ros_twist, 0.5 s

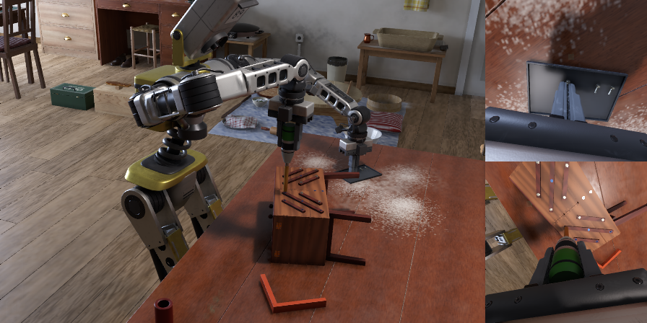R 396 -67 302, 0 0 -100, 100 0 0, 37. L 412 464 16, 0 0 -100, 57 82 0, 2. Base. Camera 987 -1352 885, -45 79 -41, 86 50 2

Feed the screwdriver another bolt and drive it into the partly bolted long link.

right_twist: {linear: {x: -0.001, y: 0.001, z: 0.008}, angular: {x: 0.00, y: 0.00, z: 0.00}}
right_gripper: {position: 0.000}
left_twist: {linear: {x: 0.000, y: 0.000, z: 0.000}, angular: {x: 0.00, y: 0.00, z: 0.00}}
left_gripper: {position: 0.000}
cmd_vel: {linear: {x: 0.000, y: 0.000}, angular: {z: 0.000}}
